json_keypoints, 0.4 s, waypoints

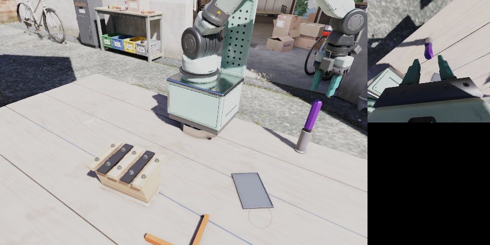R -83 420 270, 0 0 -100, 40 91 0, 45. Camera 817 419 596, -72 -45 -53, -55 84 2
{"arm": {"points": [-82.6, 419.7, 390.3, -95.9, 390.1, 270.2, -69.5, 450.0, 270.4]}}

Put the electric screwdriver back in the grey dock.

{"done": true}
